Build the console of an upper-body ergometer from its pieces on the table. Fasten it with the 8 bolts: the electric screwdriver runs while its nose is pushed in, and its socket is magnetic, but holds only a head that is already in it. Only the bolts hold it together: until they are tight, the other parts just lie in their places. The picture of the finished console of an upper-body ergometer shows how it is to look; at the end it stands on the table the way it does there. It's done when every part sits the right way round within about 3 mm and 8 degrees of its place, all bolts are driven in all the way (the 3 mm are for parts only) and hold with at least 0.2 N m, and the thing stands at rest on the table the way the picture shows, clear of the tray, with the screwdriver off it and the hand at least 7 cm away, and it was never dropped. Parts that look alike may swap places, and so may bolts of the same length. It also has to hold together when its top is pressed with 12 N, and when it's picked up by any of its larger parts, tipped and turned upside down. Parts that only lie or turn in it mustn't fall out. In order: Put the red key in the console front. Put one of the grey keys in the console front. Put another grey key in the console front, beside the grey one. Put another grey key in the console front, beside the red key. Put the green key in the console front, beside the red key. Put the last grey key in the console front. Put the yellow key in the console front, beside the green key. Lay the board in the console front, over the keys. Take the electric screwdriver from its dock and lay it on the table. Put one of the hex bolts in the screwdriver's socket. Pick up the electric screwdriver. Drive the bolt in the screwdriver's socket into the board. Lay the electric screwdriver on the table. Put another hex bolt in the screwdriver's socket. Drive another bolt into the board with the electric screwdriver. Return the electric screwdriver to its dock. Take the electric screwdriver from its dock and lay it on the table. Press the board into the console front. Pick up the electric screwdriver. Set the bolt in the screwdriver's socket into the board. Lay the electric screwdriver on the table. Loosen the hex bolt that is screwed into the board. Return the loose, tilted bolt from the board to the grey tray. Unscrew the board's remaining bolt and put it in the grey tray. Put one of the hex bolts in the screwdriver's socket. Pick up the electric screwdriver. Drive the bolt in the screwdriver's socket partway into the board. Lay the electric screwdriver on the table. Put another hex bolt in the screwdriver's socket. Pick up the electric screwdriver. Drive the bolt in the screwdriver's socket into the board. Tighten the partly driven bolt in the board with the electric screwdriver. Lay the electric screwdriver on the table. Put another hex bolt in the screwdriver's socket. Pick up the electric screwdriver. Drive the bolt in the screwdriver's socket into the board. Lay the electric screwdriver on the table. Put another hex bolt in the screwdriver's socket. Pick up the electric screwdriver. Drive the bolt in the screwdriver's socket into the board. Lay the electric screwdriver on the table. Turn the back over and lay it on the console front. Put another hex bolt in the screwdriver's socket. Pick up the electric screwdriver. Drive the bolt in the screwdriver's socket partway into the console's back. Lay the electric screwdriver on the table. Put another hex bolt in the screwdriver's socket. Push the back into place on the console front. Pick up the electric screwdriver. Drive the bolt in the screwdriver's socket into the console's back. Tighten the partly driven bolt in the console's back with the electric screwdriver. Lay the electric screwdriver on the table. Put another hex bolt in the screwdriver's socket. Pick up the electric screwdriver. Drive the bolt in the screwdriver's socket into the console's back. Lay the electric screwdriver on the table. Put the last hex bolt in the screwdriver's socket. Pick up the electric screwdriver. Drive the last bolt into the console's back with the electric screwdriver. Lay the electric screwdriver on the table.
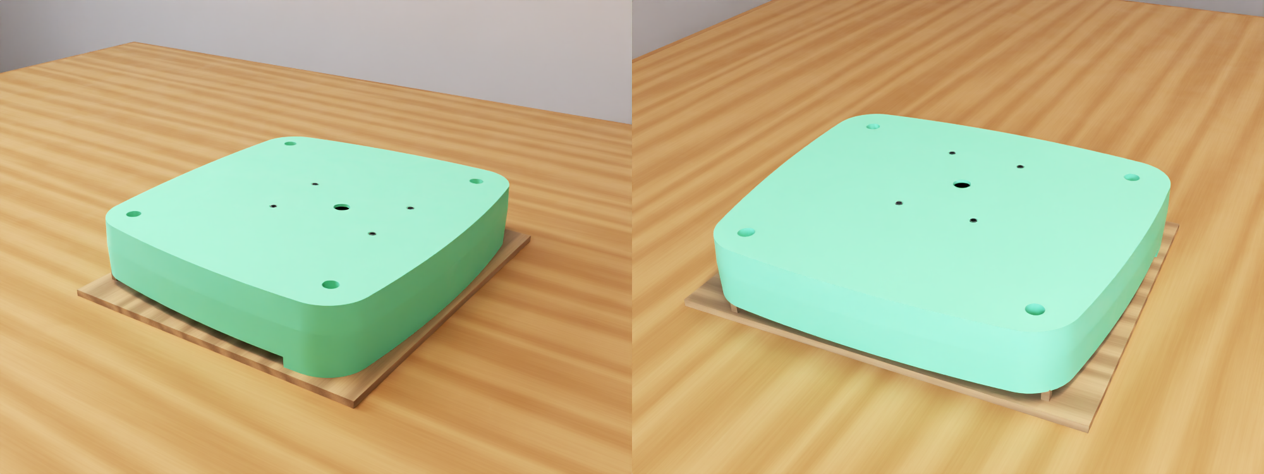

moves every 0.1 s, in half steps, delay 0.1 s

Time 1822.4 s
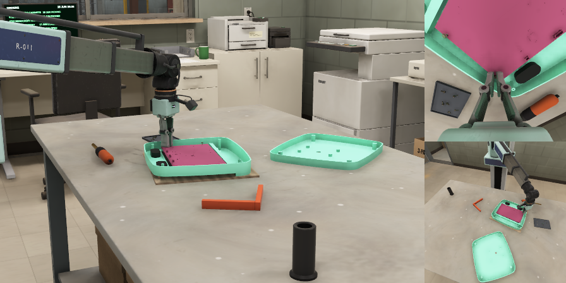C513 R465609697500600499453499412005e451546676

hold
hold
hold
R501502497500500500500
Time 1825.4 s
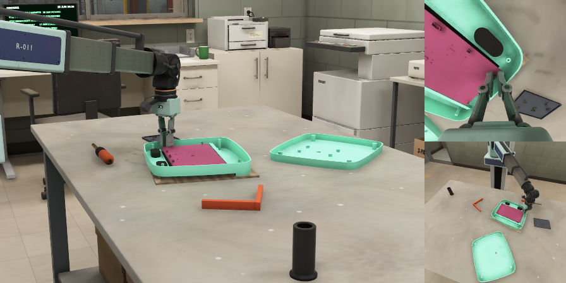C513 R464609695498600500416498554008e451546676

hold
R500502500500504500492
hold
hold
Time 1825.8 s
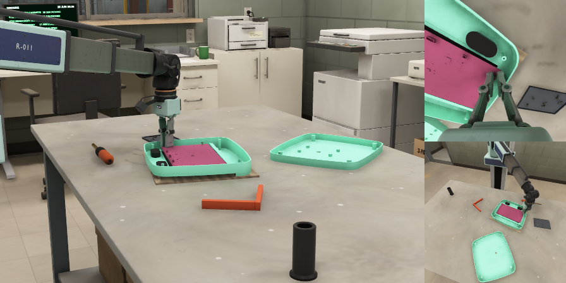C513 R464609695498600500427498568007e451546676

hold
hold
hold
hold
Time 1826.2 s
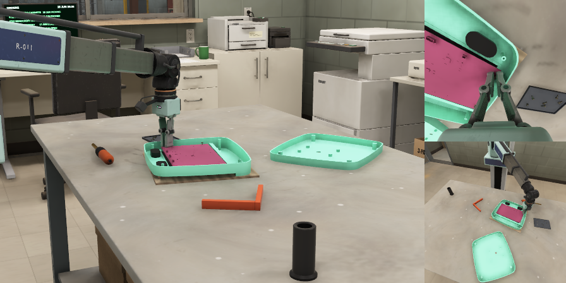C513 R464609695498600501427498568005e451546676

hold
R500502500500494500500
R500502500498466501500
R500502500498434501500
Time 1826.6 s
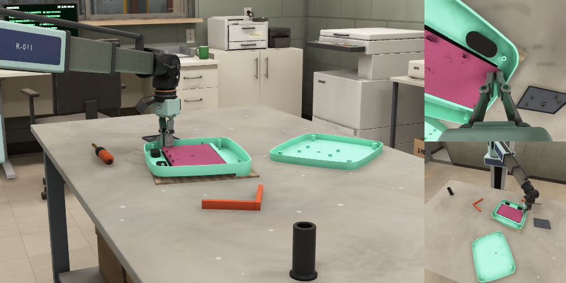C513 R464609695498600501425498567005e451546676

R500502500498412501500
R500502500500402500500
R500502500498400501500
R500502500498400501500
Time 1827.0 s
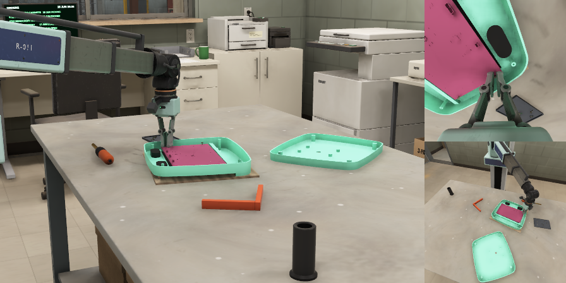C513 R464609695498600500402498522005e451546676

R500502500498400501500
R501502497498400501500
R501502497498400501500
R502502499497400499500
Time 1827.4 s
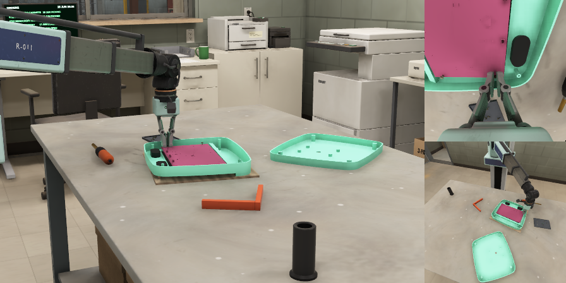C513 R465609696498600499407498463005e451546676

R500502500497400499500
R500502500497400499500
R502502499498400501500
R502502499498406501500
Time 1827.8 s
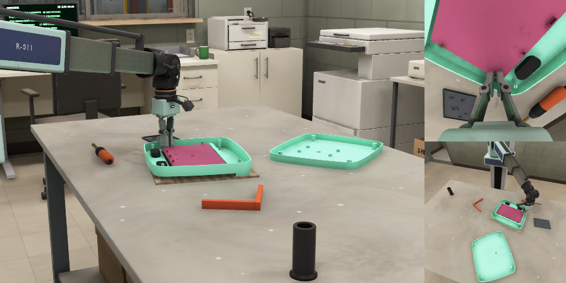C513 R465609697500600499444499417005e451546676

R502502499498434501500
R502502499500464500500
hold
hold
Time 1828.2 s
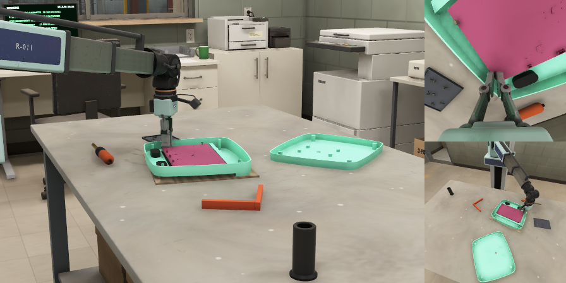C513 R464609697500600499478499403005e451546676

hold
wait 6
R502502499500502500514
R502502499500502500503
hold
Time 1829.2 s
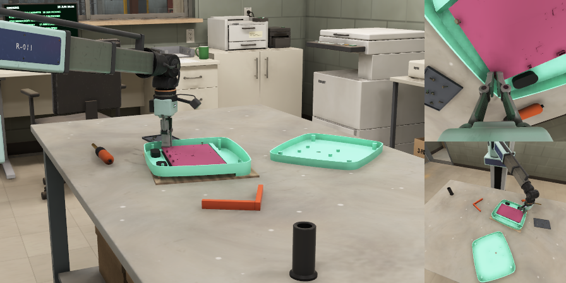C513 R464609697500600499479499402005e451546676

R500504500
hold
R499498498
R500496500500512500500
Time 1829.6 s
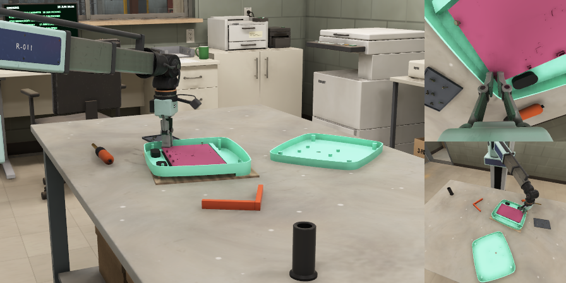C513 R465609697500600499478499402008e451546676

R500496500500546500500
R500498500500582500500
R500500500500606500500
R500500500502614499500
